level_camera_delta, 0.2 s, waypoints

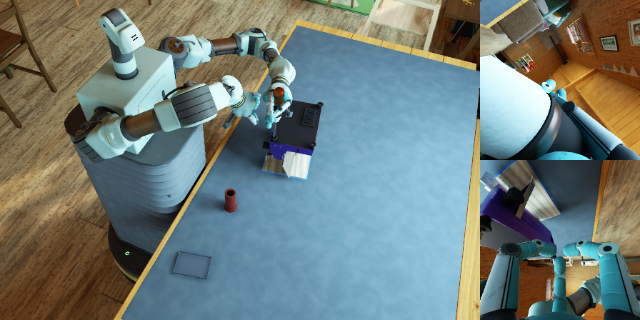R 55 1041 1029, 37 82 44, -40 -29 87, 14, tips 0 -15 133, 13 7 132, -13 8 133. L 111 909 862, -18 -2 -98, 98 0 -18, 16, tips 0 -21 140, 11 -12 155, -11 -4 152. Base. Camera 2034, 1 79 61, 100 -1 0

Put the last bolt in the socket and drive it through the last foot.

R499499500500499500500t500501500i500500500m501499500 L501499501502500501519t502473474i501513498m494510500 B500501500
